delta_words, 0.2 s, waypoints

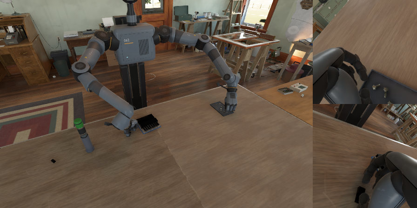R -172 713 653, 0 100 0, 27 0 96, 8, tips 17 29 108, 25 64 109, 6 44 75, -13 41 67. L 484 698 837, -1 100 0, 12 0 99, 5, tips 17 -31 108, 25 -61 109, 6 -44 75, -13 -40 67. Base. Camera 722, -1 60 80, 100 2 0

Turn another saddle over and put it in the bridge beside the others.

R down 2 open 1t500500500i500500500m500500500r500500500 L right 0 close 1t500500500i500500500m500500500r500500500 B500500500
